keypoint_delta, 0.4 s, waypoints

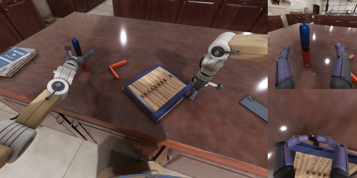R 321 531 390, 1 100 0, -57 0 -82, 20, tips 0 -19 130, 0 18 131. L -307 390 595, -8 17 98, 100 -4 9, 126, tips 0 75 146, 0 -74 147. Base. Head -8 50. Camera 547, 0 77 64, 100 0 0

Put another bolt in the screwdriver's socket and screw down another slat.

R500503500497499497502500504t500501501i500499500 L500500500t500500500i500501500 B500500500
